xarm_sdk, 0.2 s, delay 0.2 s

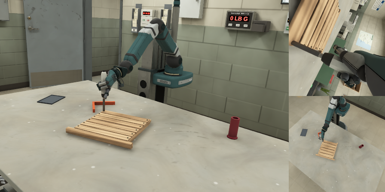R 47 -748 148, -56 -73 -40, 78 -63 5, 0, tips 66 95 79, 21 32 70, 5 33 58. Base. Camera 977 -1580 501, -57 77 -29, 79 60 6
arm.set_servo_cartesian([46.8, -748.3, 147.7, 173.1, 66.4, 44.7])
arm.set_gripper_position(0)
arm.move_thumb(65.8, 95.4, 79.0)
arm.move_index(21.0, 31.9, 69.9)
arm.move_middle(4.9, 33.4, 58.1)
base.move(0.0, 0.0, 0.0)

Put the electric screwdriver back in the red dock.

arm.set_servo_cartesian([62.4, -754.1, 151.5, 191.4, 69.1, 65.2])
arm.move_thumb(64.2, 95.6, 80.4)
arm.move_index(21.5, 34.7, 62.9)
arm.move_middle(5.3, 38.4, 54.7)
